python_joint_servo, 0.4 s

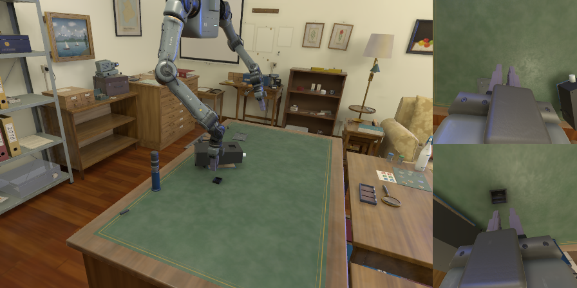R joints -2 30 -34 66 -32 -42 56, 281 -313 90, 0 -1 -100, 8 -100 1, 22. L joints -3 58 -42 103 -24 -41 84, 357 345 260, 36 0 -93, 3 -100 2, 16. Torso joints 777. Base. Camera 742 -1447 750, -34 85 -40, 92 39 5
right.servo_j([-0.030, 0.529, -0.589, 1.148, -0.561, -0.728, 0.979])
right.gripper.move(0.022)
left.servo_j([-0.050, 1.018, -0.740, 1.794, -0.410, -0.708, 1.464])
left.gripper.move(0.016)
torso.move(0.777)
base.move(0.000, 0.000, 0.000)

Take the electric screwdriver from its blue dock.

right.servo_j([-0.187, 0.803, -0.628, 1.451, -0.629, -0.659, 0.912])
right.gripper.move(0.070)
left.servo_j([-0.060, 0.908, -0.781, 1.564, -0.429, -0.630, 1.429])
left.gripper.move(0.010)
